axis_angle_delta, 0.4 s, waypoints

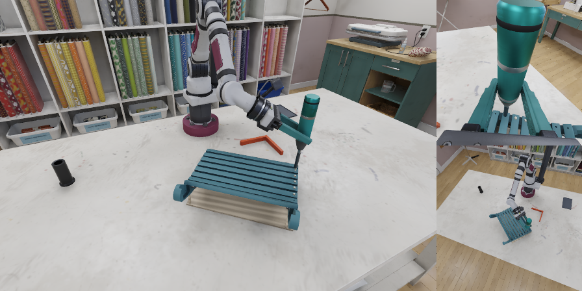R 522 118 221, 48 74 -46, 84 -55 -1, 38. Camera 926 -336 564, -75 35 -56, 42 91 0

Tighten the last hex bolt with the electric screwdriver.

position: 0.0 0.0 -0.1; rotation: 0.76 -0.65 0.03 0.1; gripper: 0.0
